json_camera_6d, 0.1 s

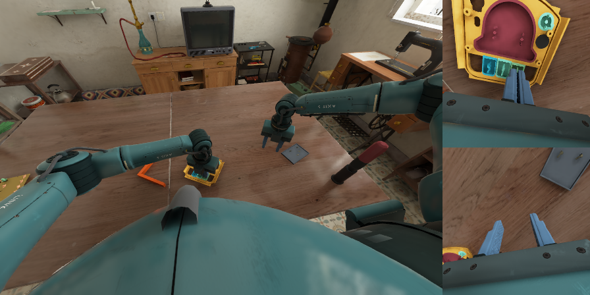R 214 -3 637, 0 64 77, 93 28 -23, 48. L -67 112 617, -1 63 78, 93 28 -22, 2. Base. Camera 580, 0 -63 -77
{"right": {"position": [0.214, -0.003, 0.637], "rotation": [0.357, -0.719, 0.596, 0.934, 0.277, -0.226], "gripper": 0.048}, "left": {"position": [-0.067, 0.112, 0.617], "rotation": [0.358, -0.724, 0.589, 0.934, 0.282, -0.220], "gripper": 0.002}, "base": [0.000, 0.000, 0.000]}

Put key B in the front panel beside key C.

{"right": {"position": [0.214, -0.003, 0.637], "rotation": [0.357, -0.719, 0.596, 0.934, 0.277, -0.226], "gripper": 0.048}, "left": {"position": [-0.067, 0.115, 0.619], "rotation": [0.358, -0.724, 0.589, 0.934, 0.282, -0.220], "gripper": 0.000}, "base": [0.000, 0.000, 0.000]}
